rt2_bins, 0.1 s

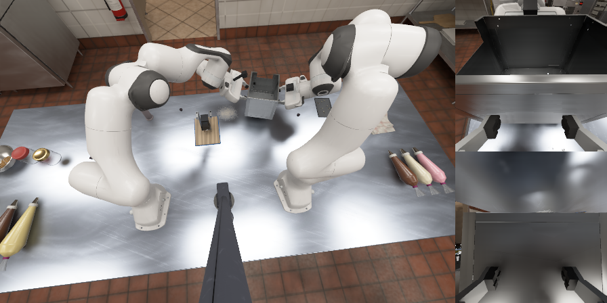R 518 -362 139, 22 87 -45, -96 28 7, 76. L 570 -181 135, -28 -85 -45, -96 28 7, 76. Camera -102 -6 889, 39 -4 -92, -11 -99 0

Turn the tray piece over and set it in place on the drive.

0 129 128 140 136 144 131 13 127 128 140 128 146 132 13
